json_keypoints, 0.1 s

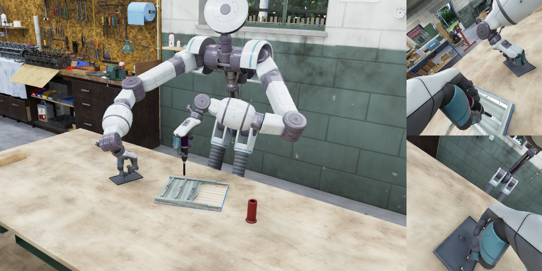R 707 -179 782, 0 0 -100, -100 5 0, 0, tips 24 44 133, 27 73 135, 9 54 92. L 599 96 948, -3 3 -100, -98 20 4, 23, tips 20 -30 153, 34 -72 154, 9 -74 154. Base. Camera 1921 1086 1608, -79 -52 -33, -56 83 3
{"right": {"points": [707.1, -178.8, 901.8, 716.6, -179.3, 781.7, 696.6, -178.3, 781.8], "thumb": [24.3, 43.8, 133.5], "index": [26.8, 72.7, 135.4], "middle": [8.9, 54.4, 92.4]}, "left": {"points": [602.8, 92.8, 1068.3, 577.8, 100.7, 949.2, 619.8, 92.0, 947.6], "thumb": [20.1, -29.7, 152.7], "index": [34.1, -71.7, 154.1], "middle": [8.6, -74.3, 153.9]}, "base": [0.0, 0.0, 0.000]}

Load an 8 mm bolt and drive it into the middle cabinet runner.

{"right": {"points": [707.3, -179.8, 898.3, 717.0, -180.7, 778.3, 697.0, -179.7, 778.3], "thumb": [24.5, 44.2, 133.7], "index": [26.8, 72.6, 135.3], "middle": [8.9, 54.7, 92.2]}, "left": {"points": [602.7, 92.8, 1069.9, 584.8, 99.2, 950.6, 612.4, 93.5, 949.5], "thumb": [24.7, -66.7, 140.6], "index": [30.4, -54.4, 146.6], "middle": [7.4, -56.5, 145.0]}, "base": [0.0, -0.1, 0.000]}
